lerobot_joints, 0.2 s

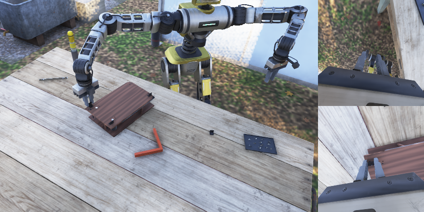R joints 64 98 -82 70 -80 75 -61, 263 -674 109, 0 0 -100, -52 85 0, 19. L joints 110 60 -112 114 -83 82 62, 401 259 182, 1 0 -100, 18 -98 0, 30. Torso joints 382. Base. Camera 1151 -653 921, -67 26 -70, 31 95 6
{"right_j1.pos": 63.8, "right_j2.pos": 98.3, "right_j3.pos": -81.6, "right_j4.pos": 69.8, "right_j5.pos": -79.9, "right_j6.pos": 74.8, "right_j7.pos": -61.3, "right_grip.pos": 17, "left_j1.pos": 110.5, "left_j2.pos": 60.0, "left_j3.pos": -112.1, "left_j4.pos": 114.1, "left_j5.pos": -82.5, "left_j6.pos": 82.1, "left_j7.pos": 61.7, "left_grip.pos": 27, "t1.pos": 382.3, "forward.pos": 0.0, "left.pos": 0.0, "turn_left.pos": 0.0}

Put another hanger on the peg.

{"right_j1.pos": 63.3, "right_j2.pos": 97.9, "right_j3.pos": -82.3, "right_j4.pos": 69.6, "right_j5.pos": -79.5, "right_j6.pos": 73.6, "right_j7.pos": -61.2, "right_grip.pos": 12, "left_j1.pos": 110.5, "left_j2.pos": 59.9, "left_j3.pos": -112.1, "left_j4.pos": 114.1, "left_j5.pos": -82.5, "left_j6.pos": 82.1, "left_j7.pos": 61.7, "left_grip.pos": 27, "t1.pos": 382.3, "forward.pos": 0.0, "left.pos": 0.0, "turn_left.pos": 0.0}
